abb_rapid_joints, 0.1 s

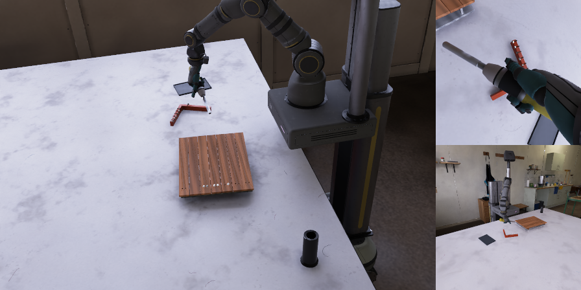R joints 15 34 -23 99 18 49 -44, 392 -217 862, -58 3 -82, 82 -3 -58, 0, tips 57 80 65, 18 26 65, 4 24 53. Torso joints 531. Base. Camera 575 1418 1802, -10 -80 -59, -98 18 -6
MoveAbsJ [14.8,34.0,-22.9,99.5,18.5,48.8,-43.6], vmax, fine, tool0;
g_MoveTo 0.0;
Set_thumb [57.3,79.7,65.1];
Set_index [17.9,25.9,64.7];
Set_middle [4.0,23.6,52.7];
Set_torso [531.5];
Set_base [0.0,0.0,0.0];

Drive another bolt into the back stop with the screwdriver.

MoveAbsJ [31.0,38.5,-17.8,92.9,30.2,48.9,-57.4], vmax, fine, tool0;
Set_thumb [54.5,80.3,66.6];
Set_index [17.5,25.4,58.1];
Set_middle [4.4,26.6,48.9];
